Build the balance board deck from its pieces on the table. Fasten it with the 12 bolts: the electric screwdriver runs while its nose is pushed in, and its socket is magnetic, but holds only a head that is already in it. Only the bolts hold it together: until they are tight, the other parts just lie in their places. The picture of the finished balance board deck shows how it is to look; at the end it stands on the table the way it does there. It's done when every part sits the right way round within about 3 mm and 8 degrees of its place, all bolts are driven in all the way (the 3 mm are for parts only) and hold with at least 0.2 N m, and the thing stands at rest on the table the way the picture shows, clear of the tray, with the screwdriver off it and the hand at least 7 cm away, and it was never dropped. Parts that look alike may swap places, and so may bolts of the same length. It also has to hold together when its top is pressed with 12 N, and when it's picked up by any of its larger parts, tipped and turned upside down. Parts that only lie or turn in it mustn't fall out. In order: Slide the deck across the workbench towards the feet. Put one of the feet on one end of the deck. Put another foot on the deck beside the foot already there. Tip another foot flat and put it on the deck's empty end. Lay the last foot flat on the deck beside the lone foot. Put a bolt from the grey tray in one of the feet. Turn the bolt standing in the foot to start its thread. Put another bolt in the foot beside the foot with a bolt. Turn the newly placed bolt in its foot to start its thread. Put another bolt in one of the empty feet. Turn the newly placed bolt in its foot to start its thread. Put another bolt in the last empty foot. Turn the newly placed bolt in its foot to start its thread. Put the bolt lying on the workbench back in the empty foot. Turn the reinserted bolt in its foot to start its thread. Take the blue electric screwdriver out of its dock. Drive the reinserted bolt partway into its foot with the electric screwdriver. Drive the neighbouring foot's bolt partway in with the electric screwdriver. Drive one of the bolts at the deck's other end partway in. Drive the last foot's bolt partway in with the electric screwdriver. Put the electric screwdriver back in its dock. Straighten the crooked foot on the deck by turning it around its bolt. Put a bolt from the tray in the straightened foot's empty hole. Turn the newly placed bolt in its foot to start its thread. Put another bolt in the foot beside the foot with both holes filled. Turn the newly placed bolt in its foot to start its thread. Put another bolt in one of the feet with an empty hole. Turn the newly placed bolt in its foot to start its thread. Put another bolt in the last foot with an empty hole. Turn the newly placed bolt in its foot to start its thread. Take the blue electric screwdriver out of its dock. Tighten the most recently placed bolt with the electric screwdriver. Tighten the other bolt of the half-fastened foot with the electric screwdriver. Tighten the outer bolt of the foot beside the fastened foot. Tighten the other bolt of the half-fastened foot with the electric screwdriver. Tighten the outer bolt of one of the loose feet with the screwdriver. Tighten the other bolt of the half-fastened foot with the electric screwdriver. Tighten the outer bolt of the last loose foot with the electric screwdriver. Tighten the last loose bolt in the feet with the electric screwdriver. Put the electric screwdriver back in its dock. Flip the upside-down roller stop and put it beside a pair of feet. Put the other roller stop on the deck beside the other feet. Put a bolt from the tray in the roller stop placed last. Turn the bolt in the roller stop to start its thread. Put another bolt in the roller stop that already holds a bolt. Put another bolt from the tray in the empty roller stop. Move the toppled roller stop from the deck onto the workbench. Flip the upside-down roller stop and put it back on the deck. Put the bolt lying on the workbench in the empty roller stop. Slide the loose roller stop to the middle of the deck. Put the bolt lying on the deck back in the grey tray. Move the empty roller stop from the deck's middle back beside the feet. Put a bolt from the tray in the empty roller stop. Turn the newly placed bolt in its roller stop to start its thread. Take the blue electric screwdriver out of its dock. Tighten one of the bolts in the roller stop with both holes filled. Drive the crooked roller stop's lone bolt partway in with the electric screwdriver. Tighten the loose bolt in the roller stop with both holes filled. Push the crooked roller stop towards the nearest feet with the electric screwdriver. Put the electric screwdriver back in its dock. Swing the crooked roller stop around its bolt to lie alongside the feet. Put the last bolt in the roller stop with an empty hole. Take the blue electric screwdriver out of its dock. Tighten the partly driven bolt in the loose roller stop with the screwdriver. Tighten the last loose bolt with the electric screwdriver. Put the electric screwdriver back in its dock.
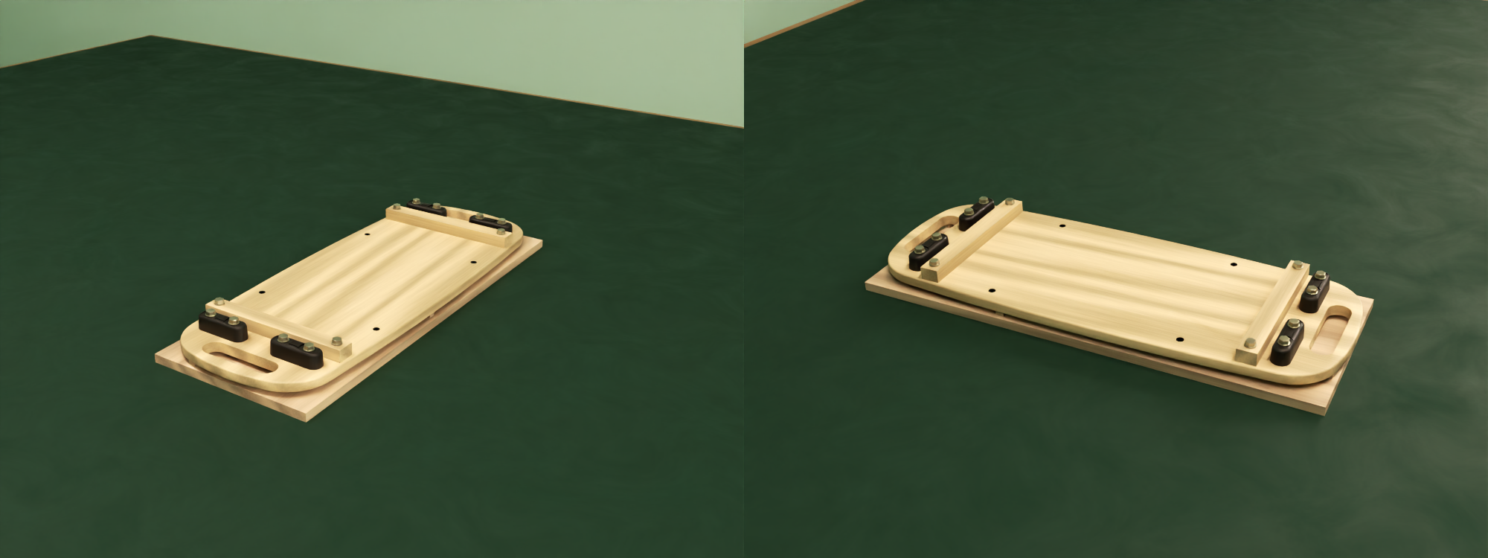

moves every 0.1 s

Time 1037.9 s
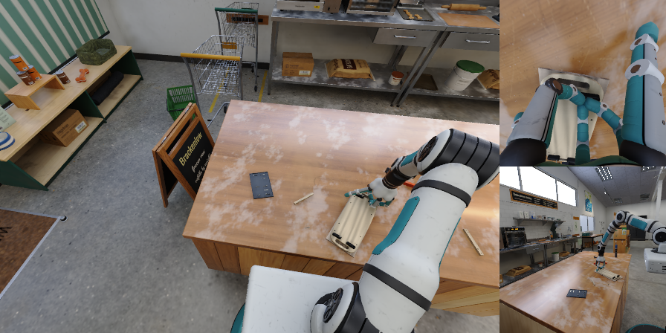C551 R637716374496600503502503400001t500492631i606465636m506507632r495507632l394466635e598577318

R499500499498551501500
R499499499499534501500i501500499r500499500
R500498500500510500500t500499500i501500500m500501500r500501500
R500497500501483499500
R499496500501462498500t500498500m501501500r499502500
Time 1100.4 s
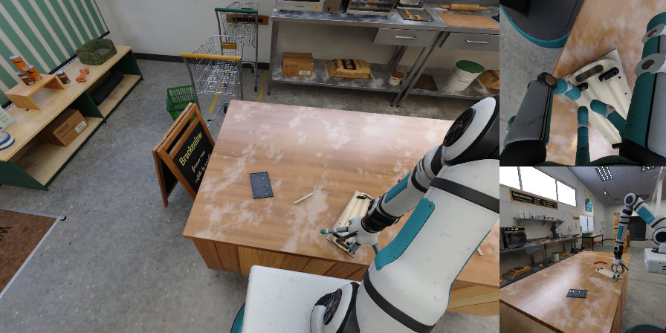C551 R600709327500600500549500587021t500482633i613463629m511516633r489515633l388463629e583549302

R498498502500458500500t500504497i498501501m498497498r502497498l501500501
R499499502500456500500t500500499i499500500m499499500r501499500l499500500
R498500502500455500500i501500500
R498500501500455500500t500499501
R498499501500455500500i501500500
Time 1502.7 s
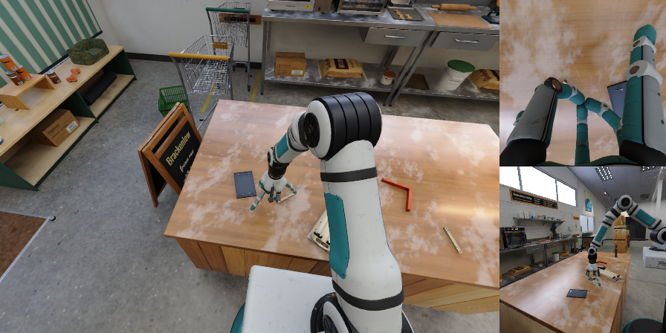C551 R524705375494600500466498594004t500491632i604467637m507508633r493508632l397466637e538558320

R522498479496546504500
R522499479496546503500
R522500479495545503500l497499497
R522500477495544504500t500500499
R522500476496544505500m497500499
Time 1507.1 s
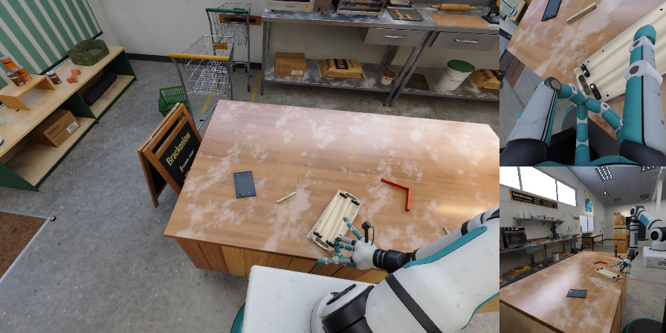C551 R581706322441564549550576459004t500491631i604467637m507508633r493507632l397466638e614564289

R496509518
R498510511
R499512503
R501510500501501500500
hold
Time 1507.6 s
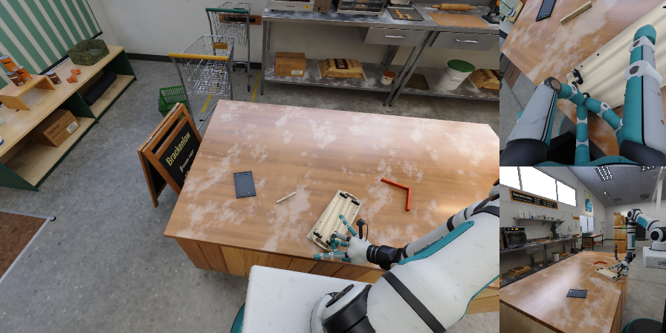C551 R580712327441564549549577459004t500491631i604467637m507508633r493507632l397466638e615570295

hold
R499499499
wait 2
R500500499
R499501499
R499502498
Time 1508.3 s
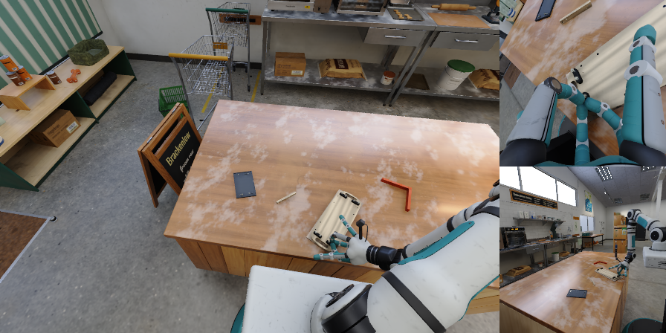C551 R580713327441564550549577459004t500491631i604467637m507508633r493507632l397466638e615571295

hold
R500501499
R500502499
R499502499
hold
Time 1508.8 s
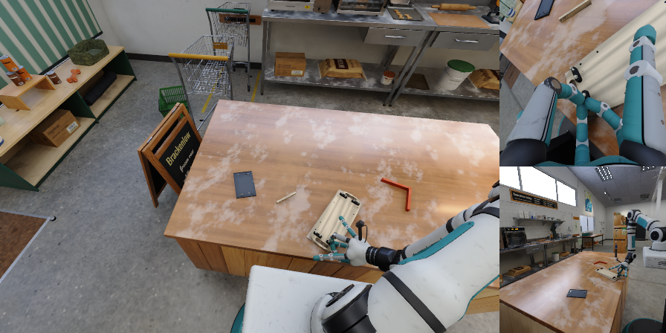C551 R580714326441564550549577459003t500491631i604467637m507508632r493507632l397466638e616572295

hold
hold
hold
hold
Ri502499498m499500499r501500499l497499498
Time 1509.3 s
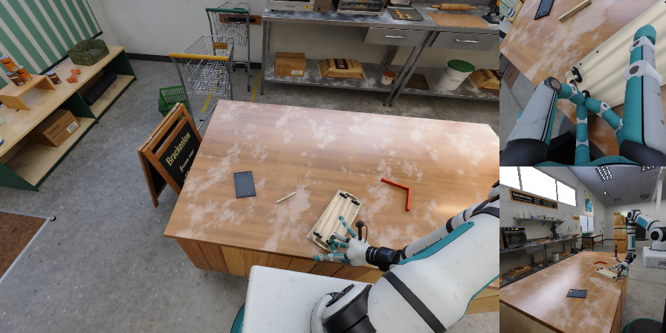C551 R580714326441564550549577459003t500491631i604467637m507508632r493507632l397466638e616572295

R500500499i501500500m499500500r501500500l499500500
R501499499t500499500m500501500r500501500
Rm501501500r499501500
Rt500498500m501502500l501500501
R499500500t500498500r499502500l500499500
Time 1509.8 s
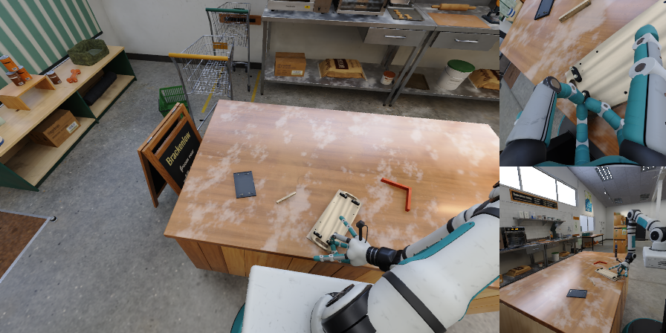C551 R580714326441564550549577459006t500489631i604467637m508508632r493508632l397466638e616572294

Rm501502500l501500500
Rr499501500l500501500
Rm502503501l500501500
R500499499l499500500
R501499499m502503502
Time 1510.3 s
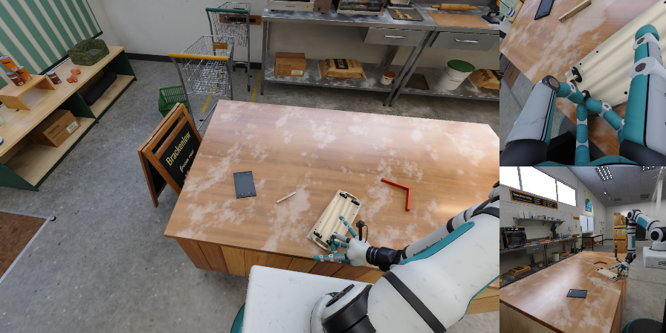C551 R580714326441564550549577459008t500488631i604467636m508509631r492509632l397467638e616572295

R501499498
Rl501500501
Rm501502502
R500500499t500499500m501503501r499502500l500499500
hold
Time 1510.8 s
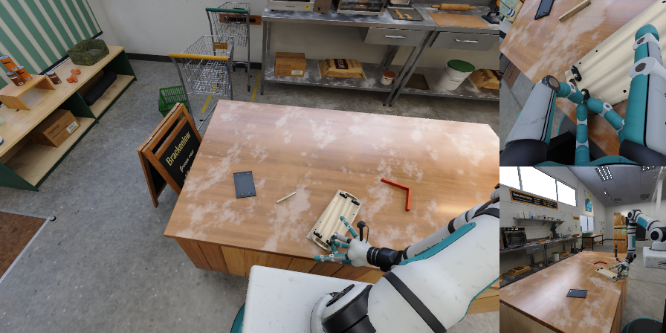C551 R581714326441564550549577459010t500488631i604467636m509510633r492509632l397466638e616572294

Rt500499500m501503501r499501500
R499499500m501503501
R499498500t500498500i501499499m502504501r499502500l498500499
Rt500497501i505498496l494499495
R499498499t500496501i506498495m502504500r499503500
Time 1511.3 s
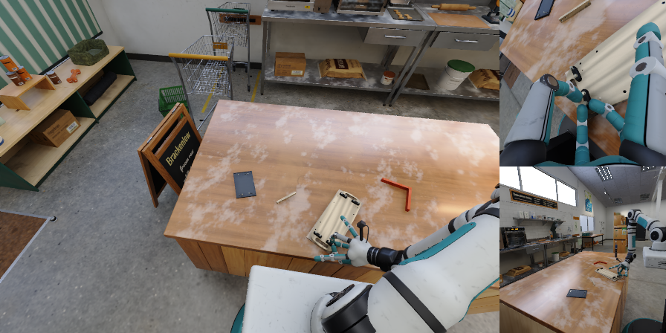C551 R581713326441564550549577459016t500485632i607465634m511514633r490512632l396466637e616571294

R499497499t500496501i506498495r499503500l492498494
R500496499t500496501i503499497r499503501l493498494
R500495499i503499497r499503500l494498494
R499495500m500500499r499502500l496499496
R499494500i503499497
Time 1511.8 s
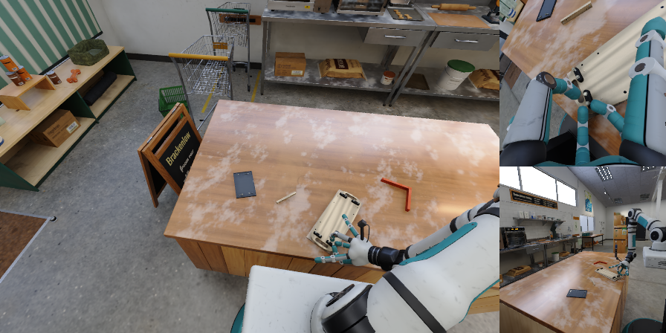C551 R581711326441564550549577459023t500481633i610464632m512517633r489516632l388464630e615569293

R499491500m500499500
R499486499
R499487499i503499497
R499493499
hold
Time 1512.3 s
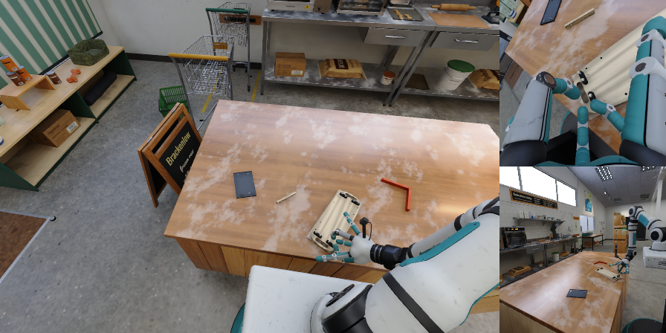C551 R580707326441564550549577459023t500481633i611464631m512516633r489516632l387464629e612565292

Ri503499497
hold
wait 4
R500498500501495495500t500503500i501499498m498498500r501498500
R499497501505485482500t500504498i501499499m497497498r502497499l501500501
R498496502507477472500t500510493i499500501m494492494r505492494l504501504
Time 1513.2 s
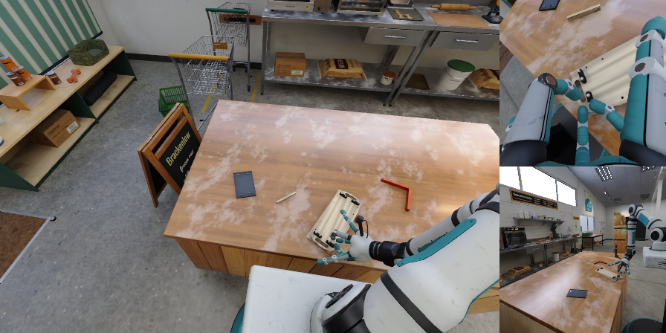C551 R580706326446572545567568471018t500484632i610464632m510514632r490514632l388464629e608561293

R497495503507472470500t500515488i497501503m491488489r509488490l506502505
R498494503506470471500t500511492i493502505m493490492r507491492l506502505
R498495502505468473500t500493506i503499497m503504504r498504504l497499497
R498495502503467474500
R498496502502465476500r497507506
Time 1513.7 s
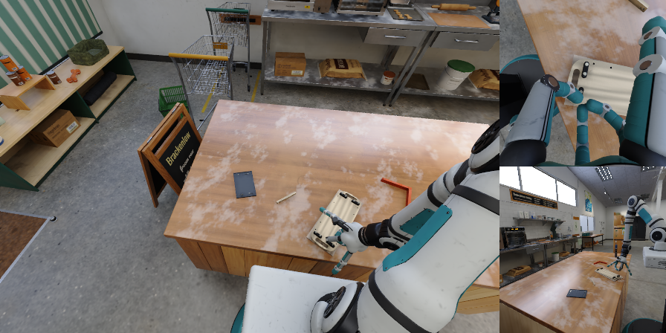C551 R580704327468591527593525526013t500485631i611464631m509511631r492511631l389464630e589548296

R498496502502463479500
R498497502502462481500i501500499
R498498501502461483500
R498499501502459486500
R499500501502458488500
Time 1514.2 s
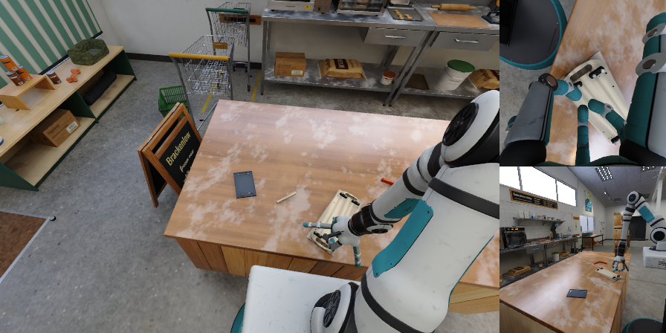C551 R580704328483598514559498580017t500484632i613463629m510513632r491513632l387464629e577544298

R499500501502457490500
R499501501502456491500
R500501500502455492500
R500501500502455493500
R499501501502455494500
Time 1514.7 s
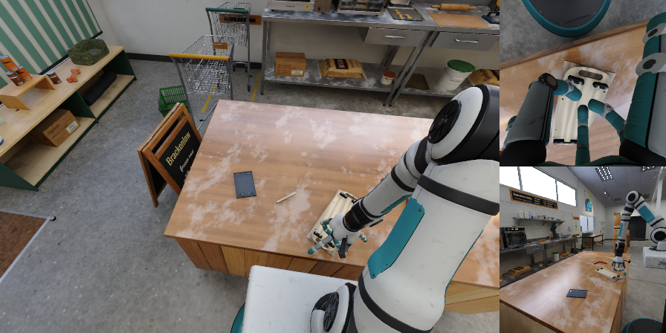C551 R580704329492599507470491595017t500484632i613463629m510513632r491513632l387464629e573543300

R499501501501455494500
R499501501500455494500
R499500500500455495500
R500500500499455496500
R500502500499459496500
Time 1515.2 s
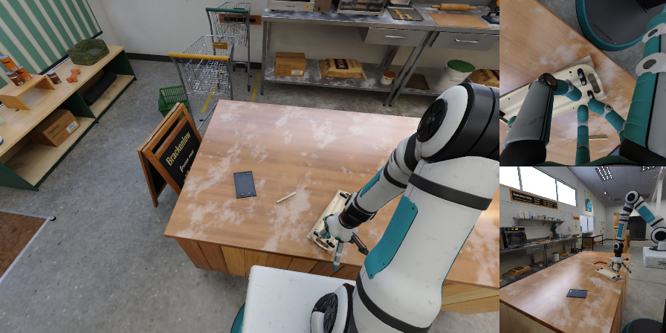C551 R579705329497600502408497540017t500484632i613463629m510513632r491513632l387464629e571544302

R498505502499467497500
R498506502499476498500
R499505502499485499500
R500503501500491499500
hold
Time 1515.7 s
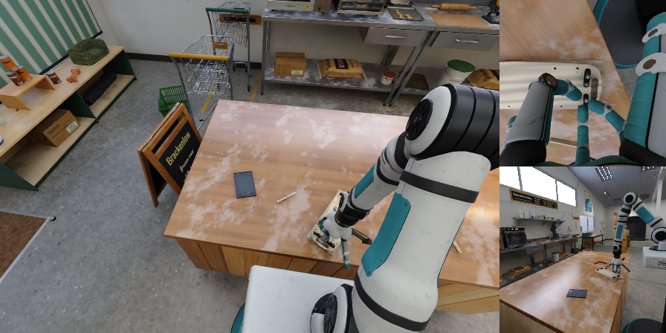C551 R579708331500600501400500506017t500484632i613463629m510513632r491513632l387464629e570546306

hold
hold
hold
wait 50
R500499498500501500500
R502501496501509502500
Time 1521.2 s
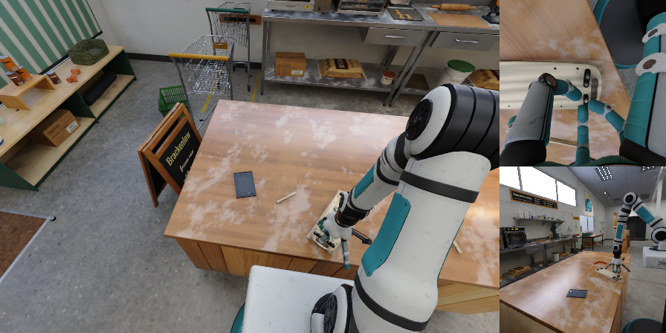C551 R579708330500600501400500507017t500484632i613463629m510513632r491513632l387464629e570546306

R504504492501518503500
R506505490502522503500
R506505491502522503500
R506505492502521504500
R505505492501521504500
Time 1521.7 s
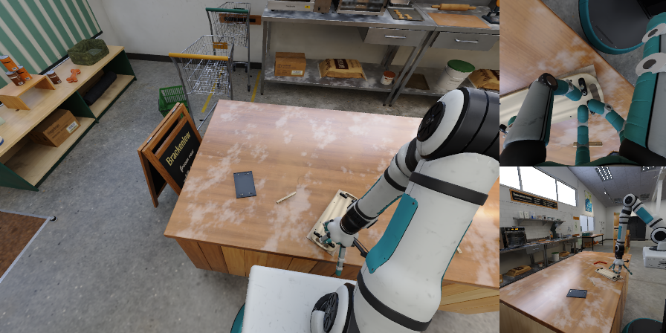C551 R581710327495600504410493543017t500484632i613463629m510513632r491513632l387464629e575548306

R505505491501521504500
R503506494501515503500
R502507497501508501500
R501505498500503500500
hold
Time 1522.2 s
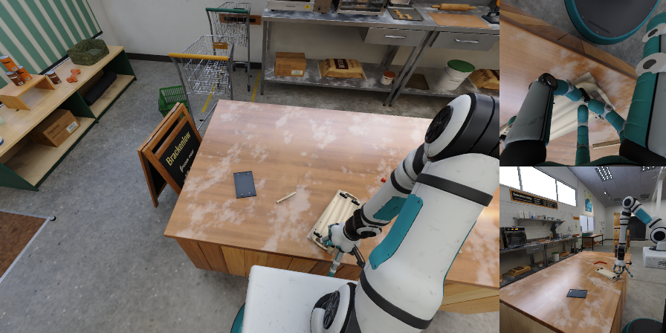C551 R583714324492599507422489562017t500484632i613463629m510513632r491513632l387464629e580551307

hold
hold
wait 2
R500501500
R500502500
R500503500
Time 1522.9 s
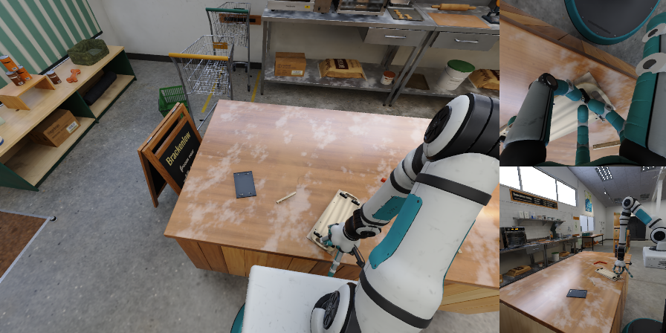C551 R583714325492599507422490562017t500484632i613463629m510513632r491513632l387464629e580551307

R500504499
R500503499
hold
hold
Rr500499500
Rt500504500m498497500r502497500
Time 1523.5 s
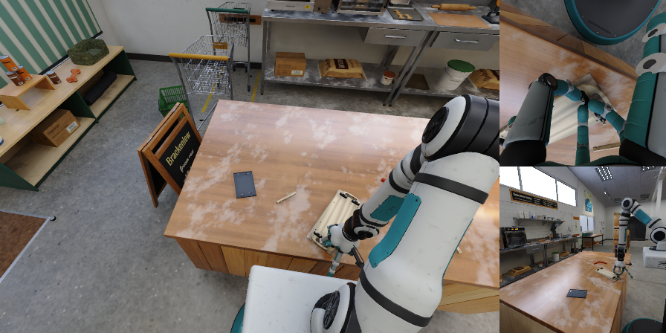C551 R583716325492599507422490562017t500484632i613463629m510513632r491513632l387464629e581552308

Rt500505500m497497500r503496500
Rt500505500r503496500
Rt500505500m497497500r503496500
Rt500505500m497496500r503496500
Rt500505500r503496500
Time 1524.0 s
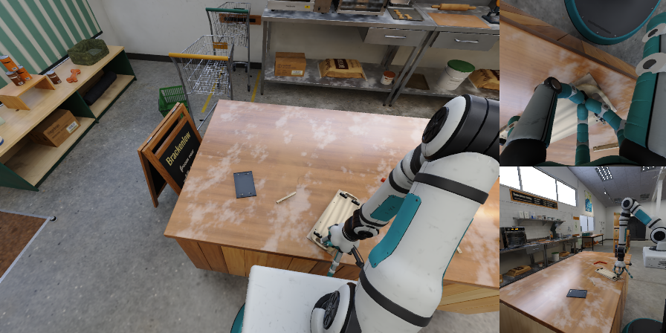C551 R583716325492599507422490562005t500491633i613463629m507509633r494508633l387464629e581552308

Rt500500499m500500499r501499499
Rt500501498i498501502m499499498r501499498l502501502
Ri496501504l504501504
Ri495502505m499499499
Ri495501504l505501504
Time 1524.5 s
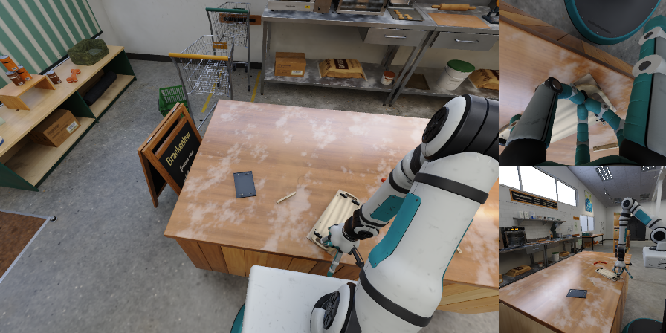C551 R583716325492599507422490562003t500491632i610464632m506509632r495507632l390464632e581552308

Ri499500501l501500501
hold
Ri499500500l501501501
Ri500501500l500501500
hold
